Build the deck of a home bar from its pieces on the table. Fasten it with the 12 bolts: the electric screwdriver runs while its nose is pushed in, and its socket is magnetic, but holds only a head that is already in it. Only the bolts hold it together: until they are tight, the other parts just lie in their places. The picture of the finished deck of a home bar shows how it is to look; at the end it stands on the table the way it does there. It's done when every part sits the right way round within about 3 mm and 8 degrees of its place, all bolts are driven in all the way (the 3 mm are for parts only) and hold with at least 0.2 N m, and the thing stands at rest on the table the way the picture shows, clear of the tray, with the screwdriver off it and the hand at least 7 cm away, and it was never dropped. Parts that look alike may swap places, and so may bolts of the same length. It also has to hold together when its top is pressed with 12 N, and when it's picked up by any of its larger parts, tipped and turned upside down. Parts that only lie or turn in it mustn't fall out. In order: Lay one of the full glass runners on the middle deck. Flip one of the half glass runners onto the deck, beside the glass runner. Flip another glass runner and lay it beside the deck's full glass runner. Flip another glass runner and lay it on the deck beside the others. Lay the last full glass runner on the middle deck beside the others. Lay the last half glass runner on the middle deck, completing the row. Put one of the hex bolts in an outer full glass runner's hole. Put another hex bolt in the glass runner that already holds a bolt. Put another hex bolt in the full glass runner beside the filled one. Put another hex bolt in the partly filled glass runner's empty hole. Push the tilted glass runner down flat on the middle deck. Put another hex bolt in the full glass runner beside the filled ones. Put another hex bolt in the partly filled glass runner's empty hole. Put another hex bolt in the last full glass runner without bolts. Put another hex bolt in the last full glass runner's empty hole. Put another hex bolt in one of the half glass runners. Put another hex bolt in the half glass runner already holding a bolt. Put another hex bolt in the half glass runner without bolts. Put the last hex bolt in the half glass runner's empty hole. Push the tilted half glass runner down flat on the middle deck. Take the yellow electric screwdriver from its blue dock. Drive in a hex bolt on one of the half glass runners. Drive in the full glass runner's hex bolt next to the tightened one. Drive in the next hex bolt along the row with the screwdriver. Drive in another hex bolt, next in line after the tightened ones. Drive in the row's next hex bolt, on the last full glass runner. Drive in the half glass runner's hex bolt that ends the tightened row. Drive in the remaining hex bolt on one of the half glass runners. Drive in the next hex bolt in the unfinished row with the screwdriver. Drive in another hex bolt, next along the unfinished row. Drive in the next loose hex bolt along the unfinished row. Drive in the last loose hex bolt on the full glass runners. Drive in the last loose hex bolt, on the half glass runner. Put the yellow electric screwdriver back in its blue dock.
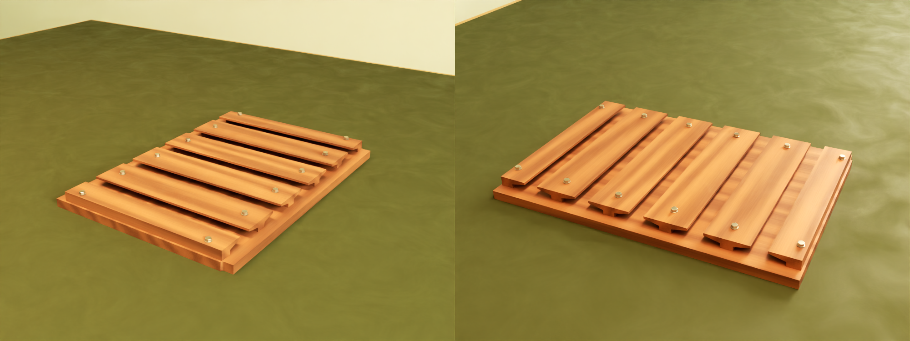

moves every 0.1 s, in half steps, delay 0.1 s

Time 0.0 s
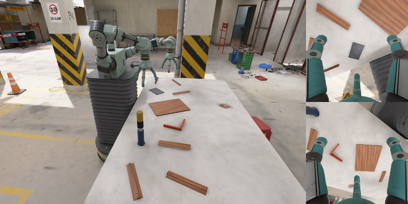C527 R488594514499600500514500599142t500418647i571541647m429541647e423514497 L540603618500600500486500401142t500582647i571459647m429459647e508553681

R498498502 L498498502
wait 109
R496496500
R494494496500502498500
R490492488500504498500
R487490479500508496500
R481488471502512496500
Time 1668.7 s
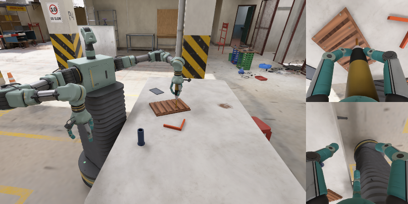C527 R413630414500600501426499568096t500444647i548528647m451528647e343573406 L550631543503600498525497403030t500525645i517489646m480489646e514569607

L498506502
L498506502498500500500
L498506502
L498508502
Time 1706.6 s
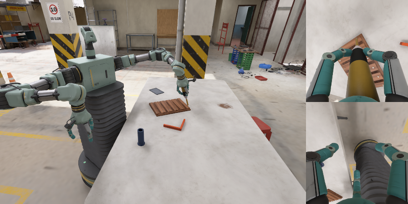C527 R414630414500600501426499568096t500444647i548528647m451528647e343572406 L567629542530593520527512404030t500524645i516488645m479488646e516564592

L531392527469500537500
L523396521469500535500
L512406512471500531500
L482428489477502523500
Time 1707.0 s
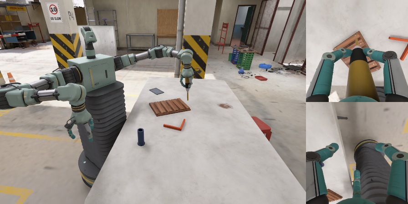C527 R414630414500600501426499568096t500444647i548528647m451528647e343572406 L571614546512599505526501403030t500524645i516488645m479488646e515559595

L455450468485502515500
L432472449492502508500
L422484441496500502500
L428490447
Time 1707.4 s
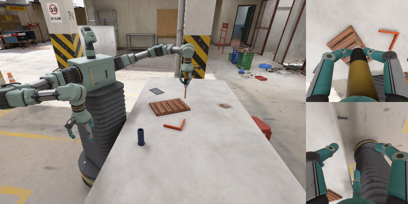C527 R414630414500600501426499568096t500444647i548528647m451528647e343572406 L563607540503600496525495403030t500524645i516488645m479488646e514555595

L444494458i464522470
L463494475
hold
Li464522469
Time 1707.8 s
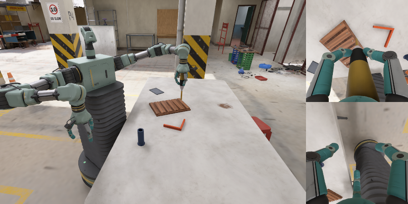C527 R414630414500600501426499568096t500444647i548528647m451528647e343572406 L557607534504600496525495403030t500524645i516488645m479488646e514555595

Lm539524468
hold
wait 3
B499505505
B495517518
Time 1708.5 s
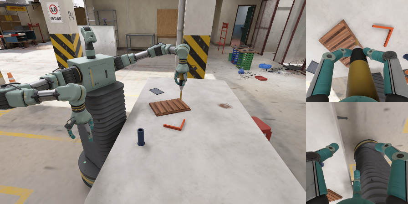C527 R414630414500600501426499568096t500444647i548528647m451528647e343572406 L556607534504600496525495403030t500524645i516488645m479488646e514555595

B490533534
B486545546
B485549550
B486545546
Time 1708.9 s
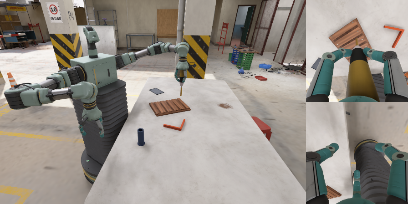C527 R431630431500600501420499560096t500444647i548528647m451528647e366572418 L562607564504600496534495406030t500524645i516488645m479488646e513555626

B489534535
L489488480 B495517518
hold
hold
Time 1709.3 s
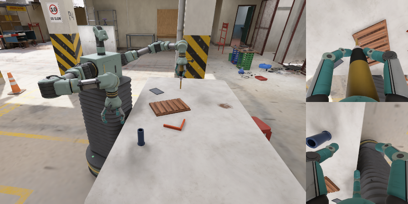C527 R446629449499600499415500553096t500444647i548528647m451528647e377573426 L564607593504600495542494410030t500524645i516488645m479488646e511555642

hold
hold
hold
hold
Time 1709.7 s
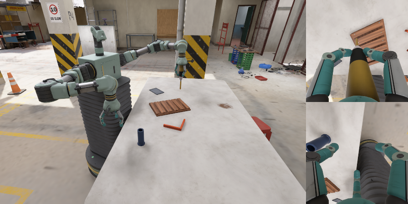C527 R445631445500600501415499553096t500444647i548528647m451528647e377572425 L563607588504600497542495409030t500524645i516488645m479488646e511555641

Li464521470
hold
hold
hold
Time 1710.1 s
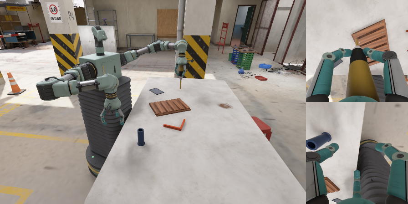C527 R445630446499600500415499553096t500444647i548528647m451528647e377572426 L564607590504600496542495409030t500524645i516488645m479488646e511555642

hold
hold
hold
hold
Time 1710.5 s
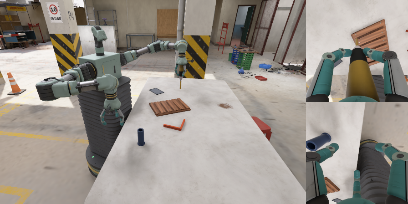C527 R445630446499600501415499553096t500444647i548528647m451528647e377572425 L564607589504600496542495409030t500524645i516488645m479488646e511555642

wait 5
L496498500
L496504502
L496518502
L494534504
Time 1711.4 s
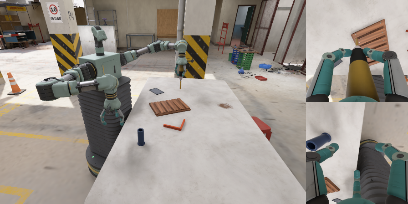C527 R445630446499600501415499553096t500444647i548528647m451528647e377572425 L564607589504600496542495409030t500524645i516488645m479488646e511555642

L494550504
L492564506
L492570508
L492570508498500500500
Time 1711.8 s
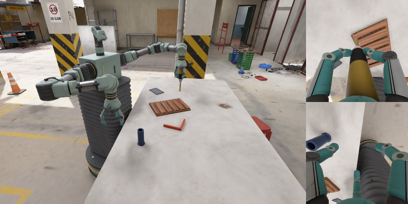C527 R445630446500600501415499553096t500444647i548528647m451528647e377572425 L563614590504600496542495409030t500524645i516488645m479488646e512559643

L492562508
L492546504
L494530504
L496514502
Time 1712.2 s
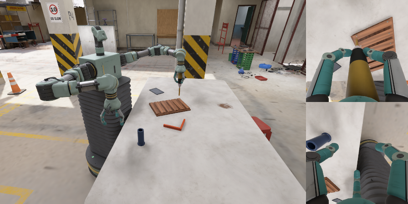C527 R445630446499600501415499553096t500444647i548528647m451528647e377572425 L562625591504600496542494409030t500524645i516488645m479488646e512565646

hold
L496498500
hold
hold
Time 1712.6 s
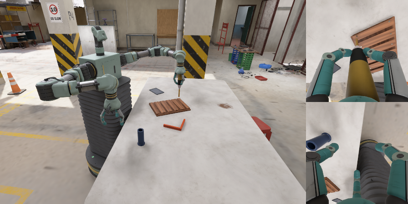C527 R445630446499600501415499553096t500444647i548528647m451528647e377572425 L562627591504600496542494409030t500524645i516488645m479488646e512566646

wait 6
L502496500
L512500500
L518504501498500500500
L516508501
L508508502
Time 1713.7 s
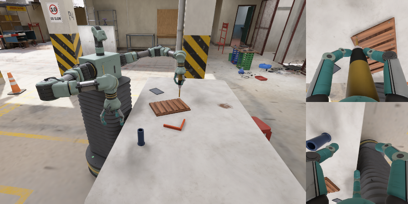C527 R445630446500600501415499553096t500444647i548528647m451528647e377572425 L564628591504600495542494409030t500524645i516488645m479488646e513567645

L502506502
L498504502498500498500
hold
hold
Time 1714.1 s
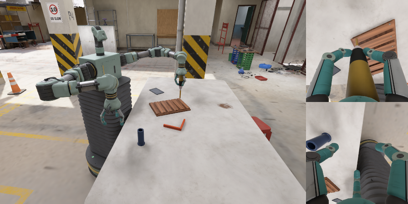C527 R445630446499600501415499553096t500444647i548528647m451528647e377572425 L565630591504600495542493409030t500524645i516488645m479488646e513568645

hold
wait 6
L496494502500500502500
hold
hold
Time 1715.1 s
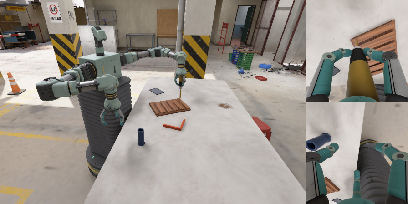C527 R445630446499600501415499553096t500444647i548528647m451528647e377572425 L565630591505600494542493410030t500524645i516488645m479488646e513568645

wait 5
L498496500
L498498500
L498500500
L498500500500500498500
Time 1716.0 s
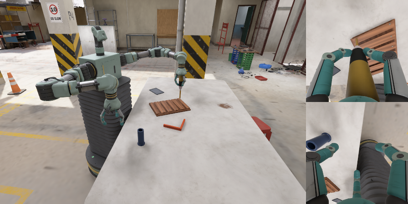C527 R445630446499600501415499553096t500444647i548528647m451528647e377572425 L565630591504600494542493409030t500524645i516488645m479488646e513568645

L498498498
L498498498
L498498498
L500496496m539524468
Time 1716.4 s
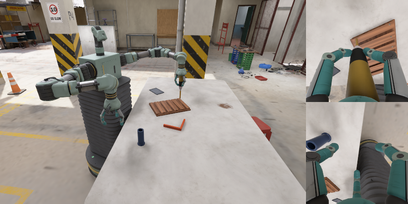C527 R445630446500600501415499553096t500444647i548528647m451528647e377572425 L565631590504600494542493410030t500524645i516488645m479488646e513569645

hold
L500496496
hold
hold
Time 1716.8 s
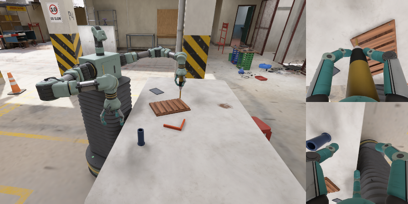C527 R445630446500600501415499553096t500444647i548528647m451528647e377572425 L565631590504600495542493410030t500524645i516488645m479488646e513568644

L498498498500500500500
L498500498
L498502498
L498504500500500500500
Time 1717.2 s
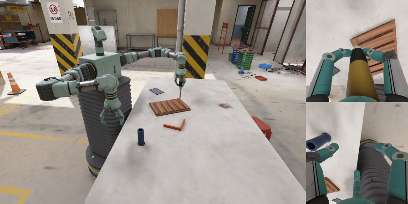C527 R445630446500600501415499553096t500444647i548528647m451528647e377572425 L565631590504600495542494409030t500524645i516488645m479488646e513568643

hold
L500504500500500502500
L500506500
L498506500500500502500
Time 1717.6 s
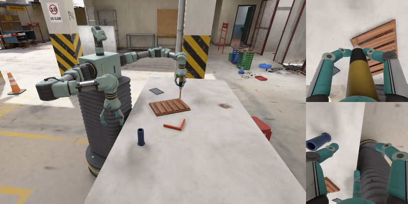C527 R445630446500600501415499553096t500444647i548528647m451528647e377572425 L565631590504600496542495409030t500524645i516488645m479488646e514568643

L496506502
L496506504500500500500
L496506504
L496508504
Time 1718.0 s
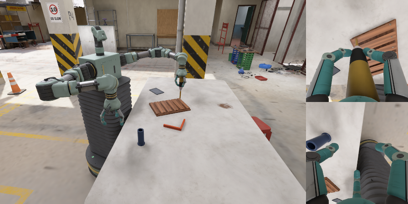C527 R445630446500600501415499553096t500444647i548528647m451528647e377572425 L565632589503600496542496409030t500524645i516488645m479488646e514568642

L496508504
L496510504
hold
L498510502
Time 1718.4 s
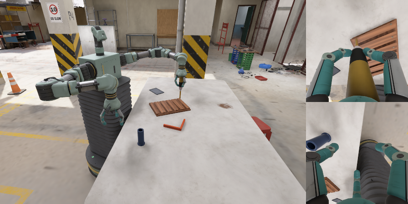C527 R445630446500600501415499553096t500444647i548528647m451528647e377572425 L565632590503600497542496409030t500524645i516488645m479488646e514569642

L498510502
hold
hold
hold
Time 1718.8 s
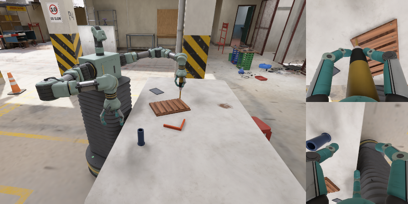C527 R445630446500600501415499553096t500444647i548528647m451528647e377572425 L565632590503600497542496409030t500524645i516488645m479488646e514569642

L498508504
hold
hold
hold
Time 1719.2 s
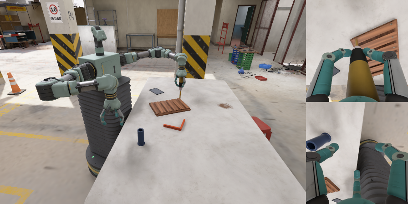C527 R445630446500600501415499553096t500444647i548528647m451528647e377572425 L565633590503600497542496409030t500524645i516488645m479488646e514569642

hold
hold
hold
hold
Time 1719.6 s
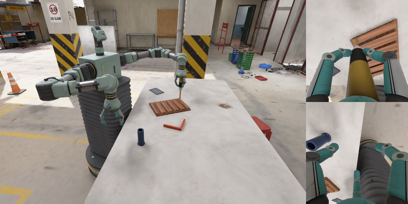C527 R445630446500600501415499553096t500444647i548528647m451528647e377572425 L565633590503600497542496409030t500524645i516488645m479488646e514569642

L498508502
L498510500
L498514500i464522470
L498518498
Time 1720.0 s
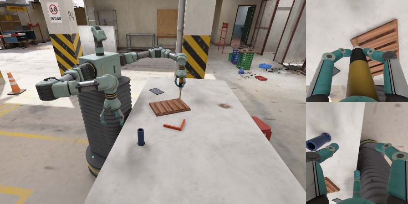C527 R445630446500600501415499553096t500444647i548528647m451528647e377572425 L565633590503600497542496409030t500524645i516488645m479488646e514569642

L498522500t500476488i471518480m531520479
L498524500t500491497i489507495m512508495
L500524502t500501500i500500501m500500501
Lt500502500i501499500m499500500
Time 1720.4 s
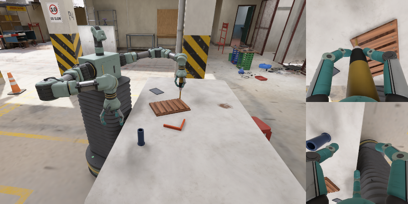C527 R444630446500600501415499553096t500444647i548528647m451528647e377572425 L565633589504600497542496409031t500524645i516487645m478487646e514569642

Lt500503500i502499500m498499500
Lt500503500
Lt500502500
Lt500499500m499501500
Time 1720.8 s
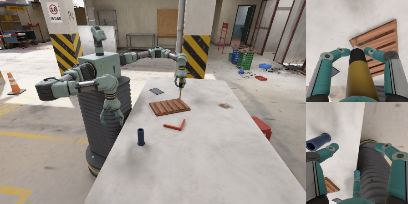C527 R444630446500600501415499553096t500444647i548528647m451528647e378572425 L565633589504600496542495409038t500528645i519485646m476485647e514570642

hold
Lt500498500i500501500
Lt500499501i503503500m504502500
Lt500498501i503502501m505503500
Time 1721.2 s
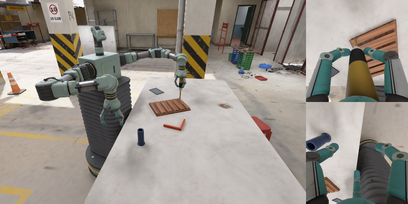C527 R444630446500600501415499553096t500444647i548528647m451528647e378572425 L565633589504600496542495409037t500527645i519485646m475486647e514570642

Lt500498501m501500500
Lt500496500
L498520506t500501500i499501500m503502499
Lt500488495i483510492m519511491
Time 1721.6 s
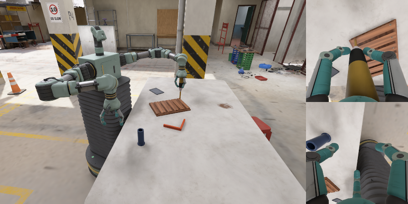C527 R444630446500600501415499553096t500444647i548528647m451528647e378572425 L565634589503600496542495409037t500525647i522487647m476486647e514570642

L498522506t500476487i469518480m533519479
Lt500468480i462522468m541524467
Lt500469481i463522469
hold
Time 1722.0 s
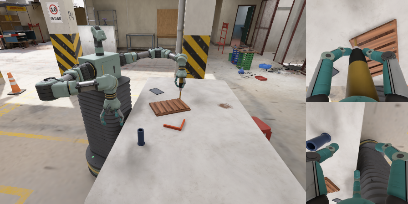C527 R444630446500600501415499553096t500444647i548528647m451528647e378572425 L565634589503600496542495409031t500523645i519489646m478487646e514570642

Lm540523468
hold
Li463521470
L498520508
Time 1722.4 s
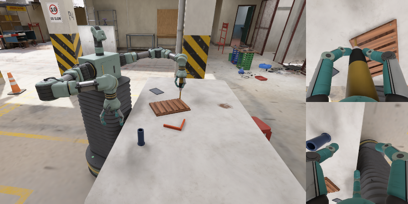C527 R444630446500600501415499553096t500444647i548528647m451528647e378572425 L565634589503600496542495409031t500522645i519489645m479487646e514570642

hold
hold
L498520506
hold
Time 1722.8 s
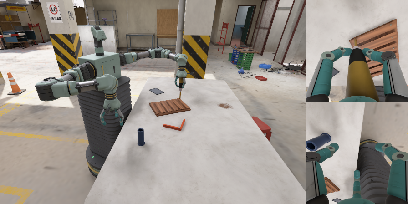C527 R444630446500600501415499553096t500444647i548528647m451528647e378572425 L565634589503600496542495409030t500522645i519489645m479487646e514570642

hold
hold
L498520506
hold
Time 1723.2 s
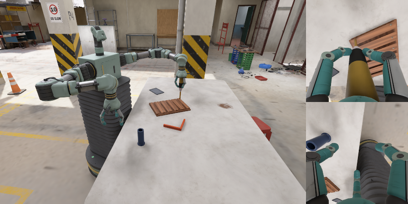C527 R444630446500600501415499553096t500444647i548528647m451528647e378572425 L565634589503600496542495409030t500522645i519489645m479487646e514570642

hold
Lm540523468
hold
hold
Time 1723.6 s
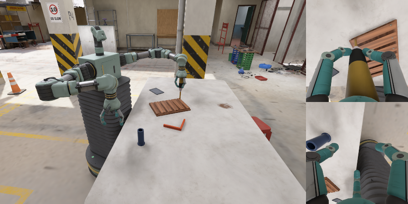C527 R444630446500600501415499553096t500444647i548528647m451528647e378572425 L565634589504600496542495410030t500522645i519489645m478487646e514570642

hold
hold
hold
hold
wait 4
